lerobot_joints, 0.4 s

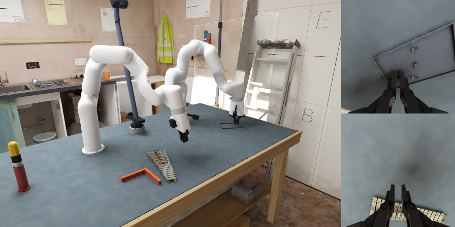R joints 66 17 -27 121 25 37 123, 454 26 111, 4 20 -98, 98 -19 0, 13. L joints 1 13 -42 143 21 27 -119, 358 611 35, 3 2 -100, -87 -49 -3, 6. Camera 1304 -710 613, -75 58 -31, 61 79 -2
{"right_j1.pos": 65.9, "right_j2.pos": 16.8, "right_j3.pos": -26.6, "right_j4.pos": 120.8, "right_j5.pos": 24.8, "right_j6.pos": 37.3, "right_j7.pos": 122.7, "right_grip.pos": 15, "left_j1.pos": 1.1, "left_j2.pos": 13.4, "left_j3.pos": -42.4, "left_j4.pos": 142.5, "left_j5.pos": 20.8, "left_j6.pos": 27.1, "left_j7.pos": -119.5, "left_grip.pos": 7}

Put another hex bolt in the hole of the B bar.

{"right_j1.pos": 69.2, "right_j2.pos": 19.6, "right_j3.pos": -29.4, "right_j4.pos": 114.9, "right_j5.pos": 25.2, "right_j6.pos": 40.4, "right_j7.pos": 128.6, "right_grip.pos": 15, "left_j1.pos": 0.7, "left_j2.pos": 14.6, "left_j3.pos": -41.0, "left_j4.pos": 142.3, "left_j5.pos": 22.3, "left_j6.pos": 26.5, "left_j7.pos": -120.0, "left_grip.pos": 24}
